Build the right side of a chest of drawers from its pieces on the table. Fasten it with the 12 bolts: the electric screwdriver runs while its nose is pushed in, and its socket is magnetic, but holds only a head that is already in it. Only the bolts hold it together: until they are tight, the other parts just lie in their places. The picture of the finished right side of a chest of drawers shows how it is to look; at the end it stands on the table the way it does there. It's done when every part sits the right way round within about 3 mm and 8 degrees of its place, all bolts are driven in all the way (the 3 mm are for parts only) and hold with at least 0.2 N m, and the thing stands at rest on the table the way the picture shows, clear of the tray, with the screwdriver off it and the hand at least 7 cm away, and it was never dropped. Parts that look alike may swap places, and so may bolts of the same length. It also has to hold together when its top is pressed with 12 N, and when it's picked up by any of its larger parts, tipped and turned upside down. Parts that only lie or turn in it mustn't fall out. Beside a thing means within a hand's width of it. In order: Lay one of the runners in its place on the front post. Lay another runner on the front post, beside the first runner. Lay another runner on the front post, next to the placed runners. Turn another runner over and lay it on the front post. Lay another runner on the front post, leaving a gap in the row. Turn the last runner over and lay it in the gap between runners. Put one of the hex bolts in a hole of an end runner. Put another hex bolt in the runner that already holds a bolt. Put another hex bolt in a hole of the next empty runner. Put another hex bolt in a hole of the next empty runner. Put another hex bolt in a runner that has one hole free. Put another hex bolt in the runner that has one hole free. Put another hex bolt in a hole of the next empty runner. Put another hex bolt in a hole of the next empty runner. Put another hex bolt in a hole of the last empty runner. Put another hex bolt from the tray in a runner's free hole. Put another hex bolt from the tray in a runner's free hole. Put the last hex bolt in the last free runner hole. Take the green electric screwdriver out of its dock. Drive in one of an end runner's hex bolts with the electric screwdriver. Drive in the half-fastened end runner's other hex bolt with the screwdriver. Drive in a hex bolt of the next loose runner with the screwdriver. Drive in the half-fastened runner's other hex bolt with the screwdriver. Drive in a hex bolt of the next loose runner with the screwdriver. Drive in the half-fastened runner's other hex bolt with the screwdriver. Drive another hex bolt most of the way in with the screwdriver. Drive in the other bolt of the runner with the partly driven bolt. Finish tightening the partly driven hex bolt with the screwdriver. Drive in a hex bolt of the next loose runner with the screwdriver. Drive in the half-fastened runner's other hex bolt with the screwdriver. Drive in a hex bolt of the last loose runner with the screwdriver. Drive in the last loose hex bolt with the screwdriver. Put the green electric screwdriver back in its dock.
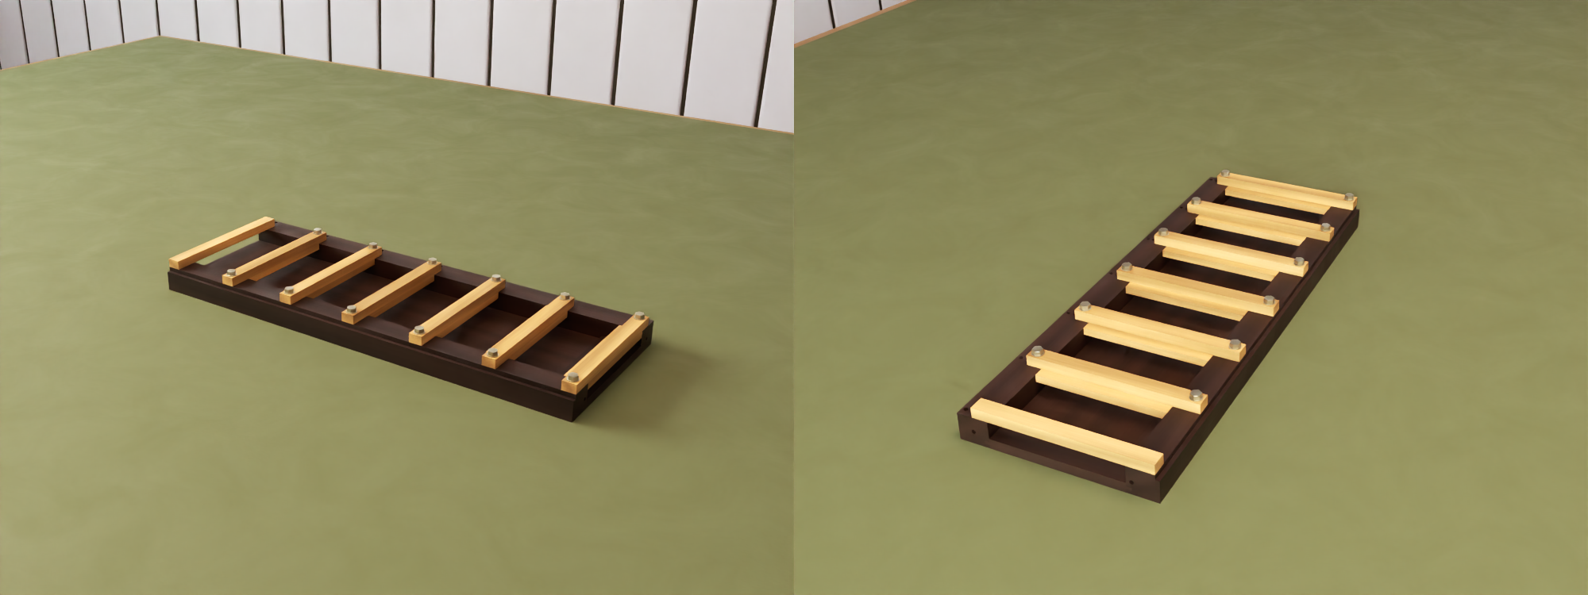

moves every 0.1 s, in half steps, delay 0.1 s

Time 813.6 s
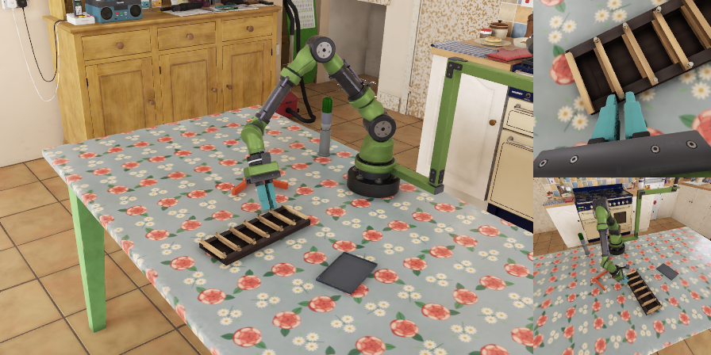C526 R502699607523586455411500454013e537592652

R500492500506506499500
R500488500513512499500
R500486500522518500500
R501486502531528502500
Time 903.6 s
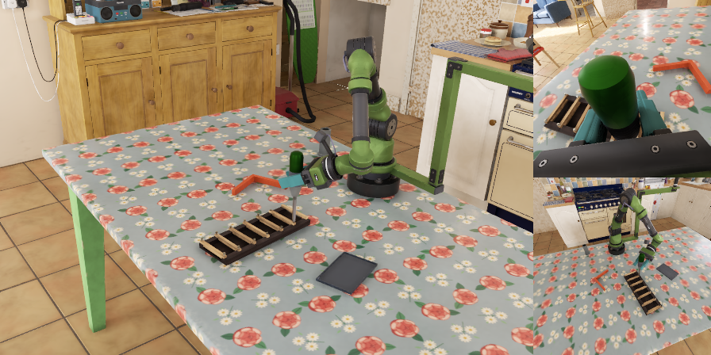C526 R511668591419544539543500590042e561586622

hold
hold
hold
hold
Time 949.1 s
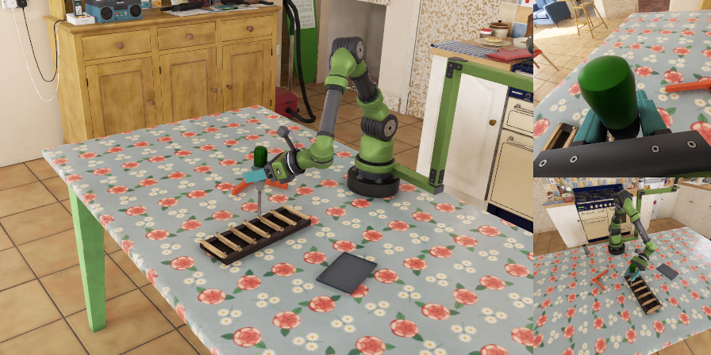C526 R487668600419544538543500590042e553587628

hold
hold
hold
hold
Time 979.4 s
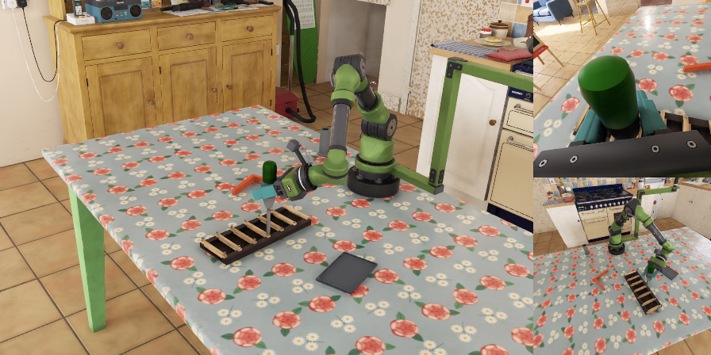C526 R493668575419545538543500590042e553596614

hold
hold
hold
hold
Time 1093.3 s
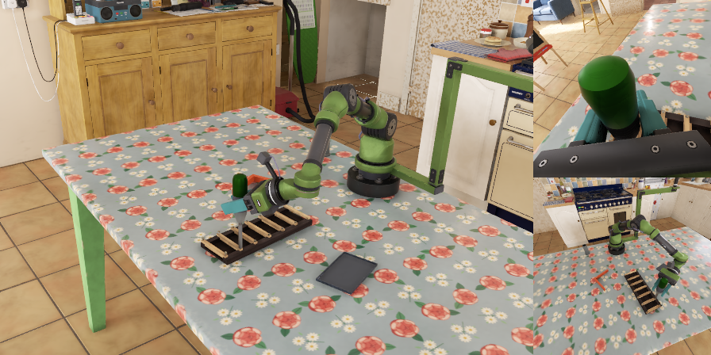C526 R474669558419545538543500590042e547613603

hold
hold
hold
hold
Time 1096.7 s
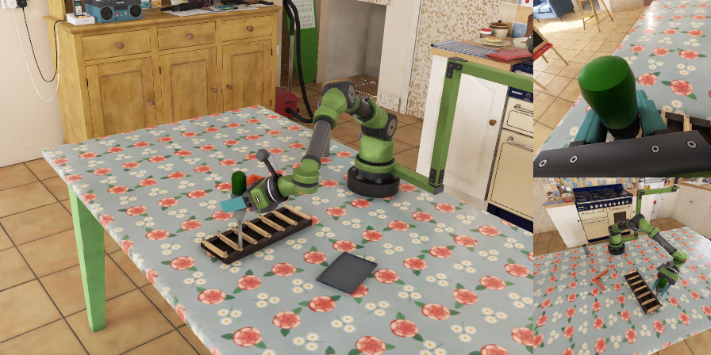C526 R473669559421548537543502590042e546611605

R481512526477500482500
R479514526476500480500
R481518526475500478500
R482518523478500479500
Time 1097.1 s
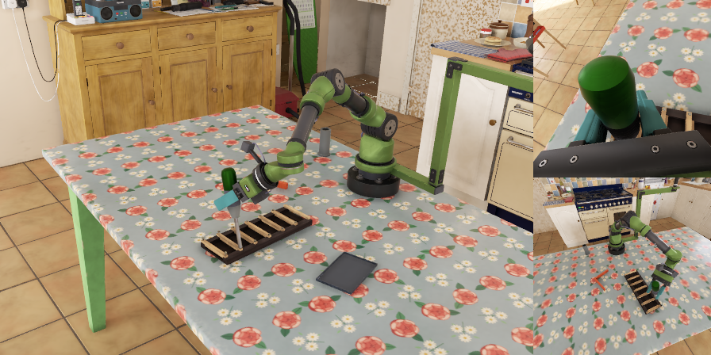C526 R469671564429565527544511589042e539607616

R484514520480500483500
R487510516483500486500
R491506510489500489500
R494496507
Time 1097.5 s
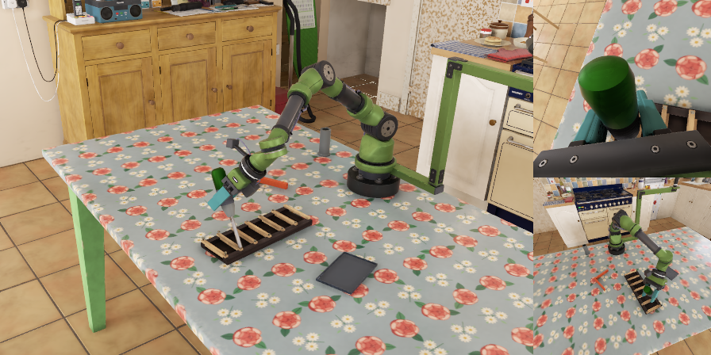C526 R466675568439578515546519587042e533605626

R496482506500500500500
R498468510508500508500
R492456517517502519500
R489454520527500528500
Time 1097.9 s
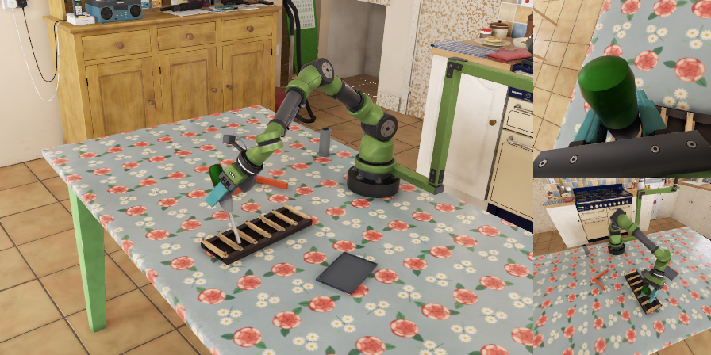C526 R464672570439578515546519587042e534603627

R486460523533502532500e522496471
R489470520531502532500
R491484515525502528500
R494494511519500520500
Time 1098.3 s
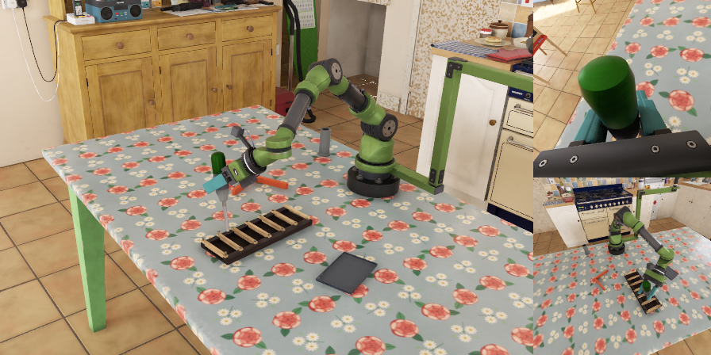C526 R462664575424558530543510589042e539602621

R497502508514500512500
R498504505508500508500
R499506503
R500506500
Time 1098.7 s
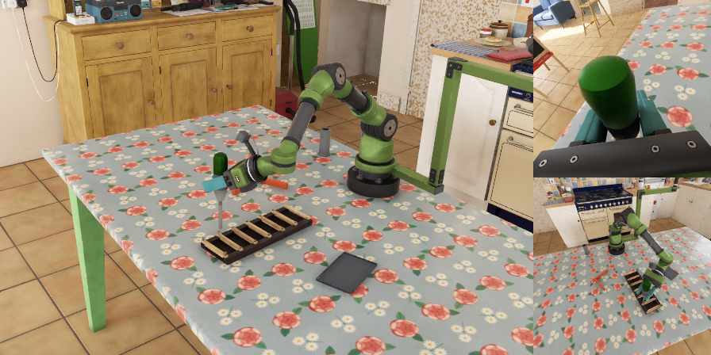C526 R461664577418545536543505590042e540603617

R502504499500500500500
hold
R500498500
hold
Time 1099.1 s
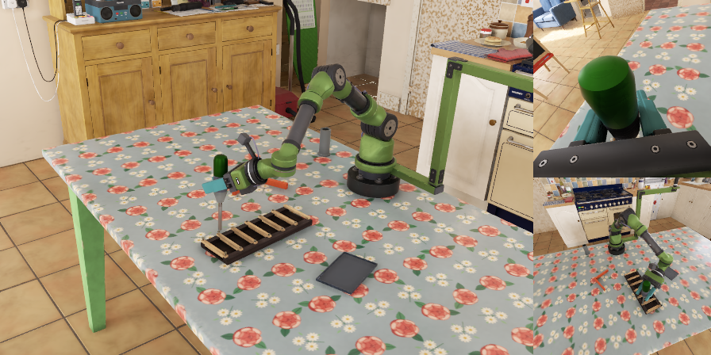C526 R461665577418544536543505590042e540604617

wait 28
R498502501
R497506503
R497506503
R498502501
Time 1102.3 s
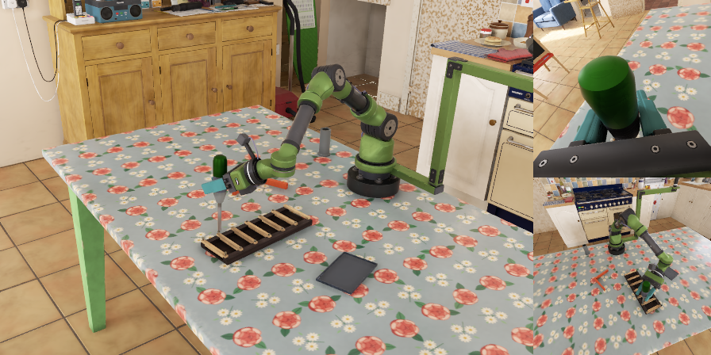C526 R460666577418545536543505590042e540604617

R497502499
hold
R500502500
hold
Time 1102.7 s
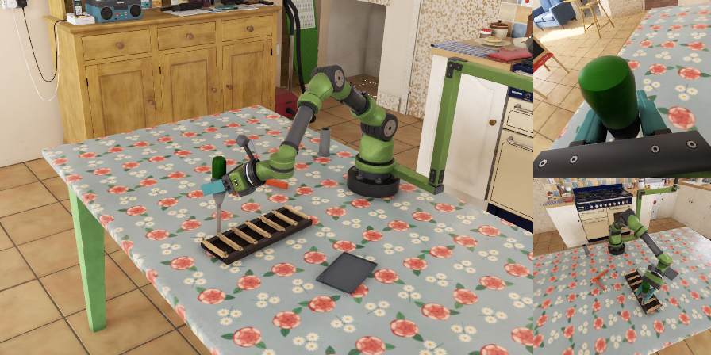C526 R460667577418545536543505590042e539605617

hold
hold
hold
hold
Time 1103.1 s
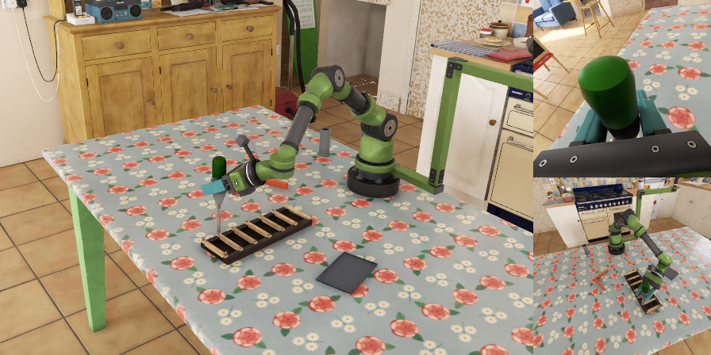C526 R460667577418545536543505590042e539605617

hold
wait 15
R499504498
R501510497
R501512497
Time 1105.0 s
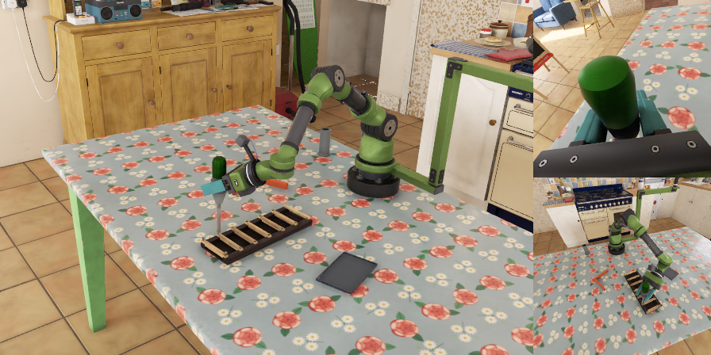C526 R460667577418545536543505590042e539605617

R499512498500500500500
hold
R500508500
hold
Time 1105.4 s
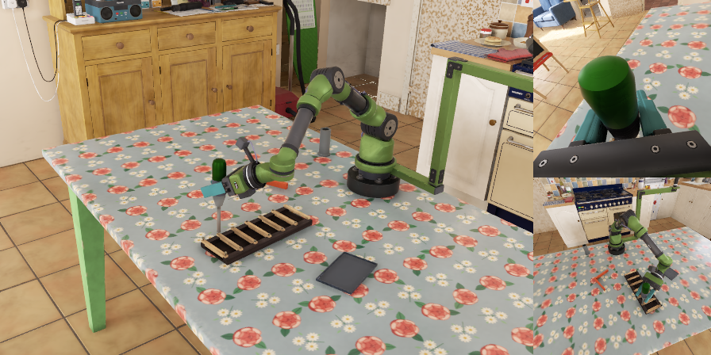C526 R460668577418544536543505590042e539606616

hold
hold
hold
hold
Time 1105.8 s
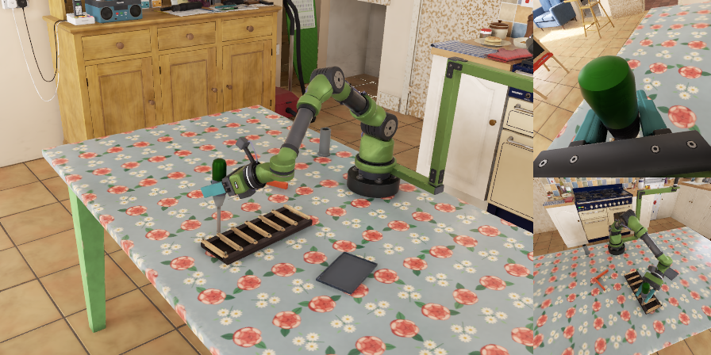C526 R460668577418544536543505590042e539606616

hold
hold
hold
hold
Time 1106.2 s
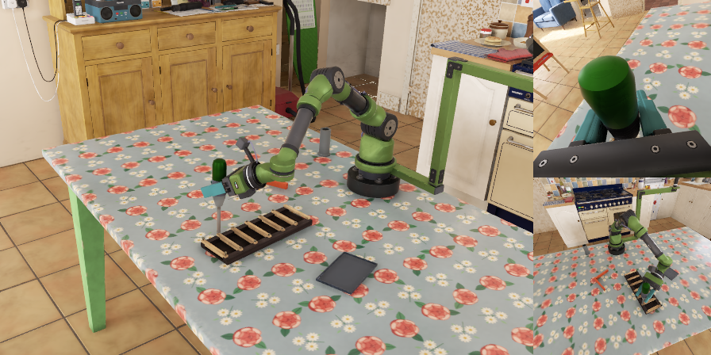C526 R460668577418544536543505590042e539606616

hold
hold
hold
hold
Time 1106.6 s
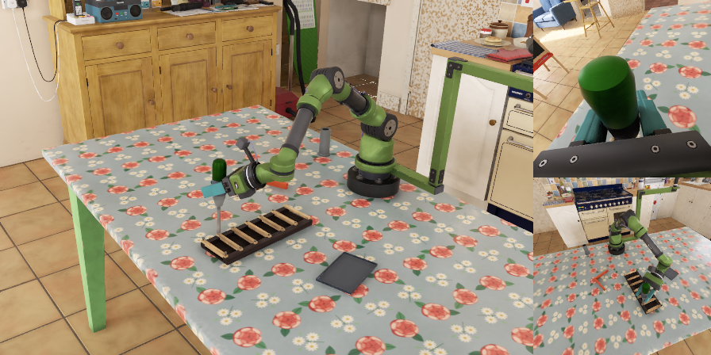C526 R460668577418544536543505590042e539606616

hold
hold
hold
hold
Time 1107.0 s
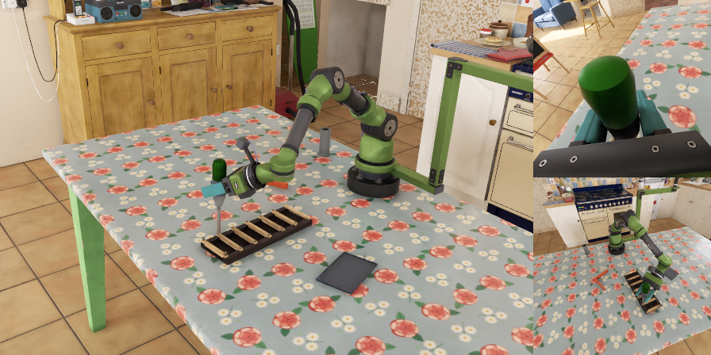C526 R460668577418544536543505590042e539606616

hold
hold
hold
hold
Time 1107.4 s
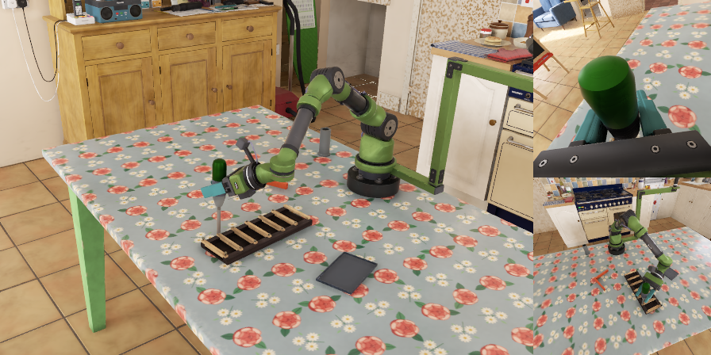C526 R460668577418544536543505590042e539606616

hold
hold
hold
hold
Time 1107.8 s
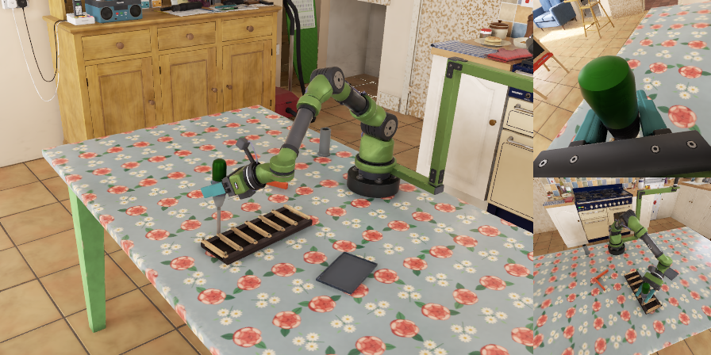C526 R460668577418544536543505590042e539606616

hold
hold
hold
hold
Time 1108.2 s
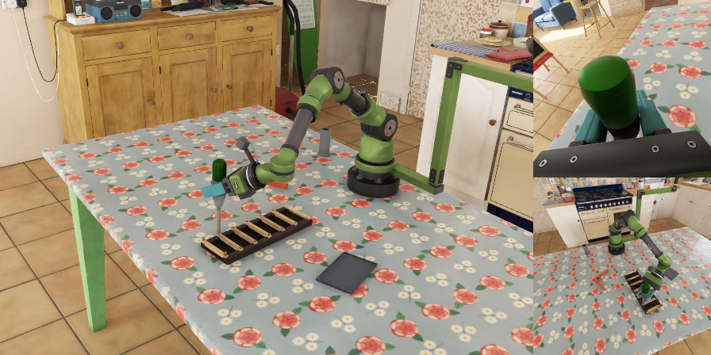C526 R460668577418544536543505590042e539606616

hold
hold
hold
hold
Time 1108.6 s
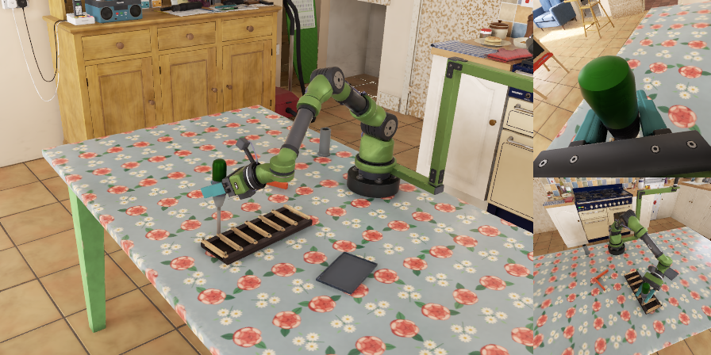C526 R460668577418544536543505590042e539606616

hold
hold
hold
hold
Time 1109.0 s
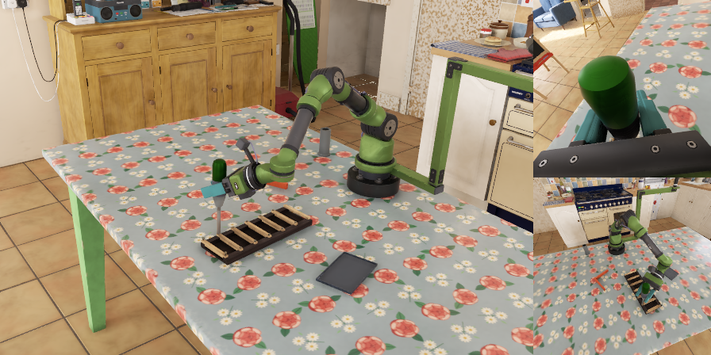C526 R460668577418544536543505590042e539606616

hold
hold
hold
hold
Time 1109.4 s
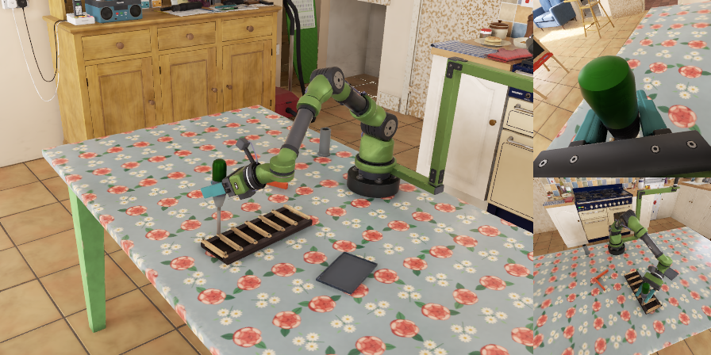C526 R460668577418544536543505590042e539606616

hold
R500506500
R500510500
R498512501
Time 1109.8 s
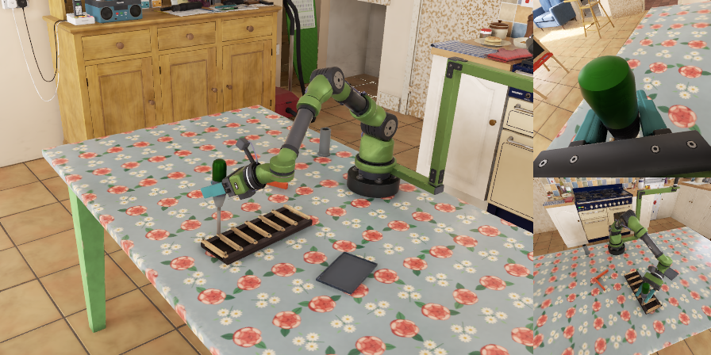C526 R460669577418544536543505590042e539606616

R497510499502500499500
hold
R499510498502500499500
hold
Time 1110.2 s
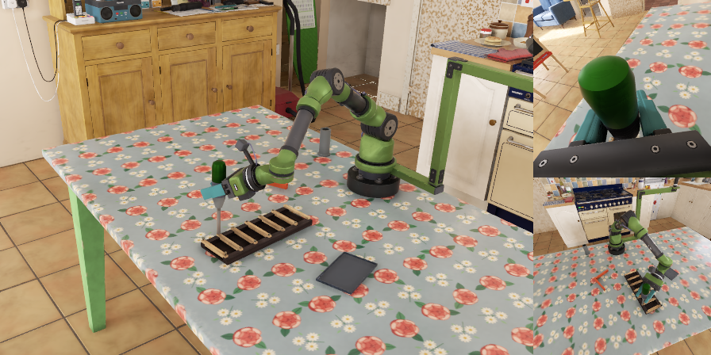C526 R460669576418544536543504590042e539606616

R499510498502500499500
hold
R499510498502502499500
R497510499501500497500
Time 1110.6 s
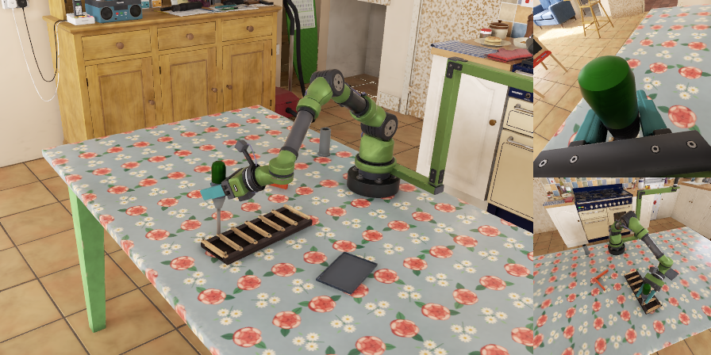C526 R460669576418544537542503590042e539607615

R497510499501500497500
R500510500
R500510500502502499500
hold
